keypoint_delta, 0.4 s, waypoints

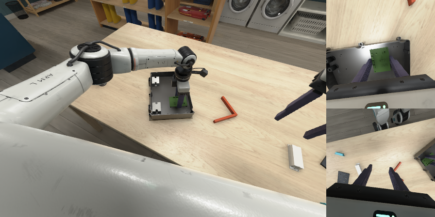R 364 309 147, 0 100 0, -67 0 74, 64. L 83 533 398, 0 100 0, 6 0 -100, 66. Base. Camera 571, 0 84 54, 100 0 0

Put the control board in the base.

L500503500499501506500500493 B500500500
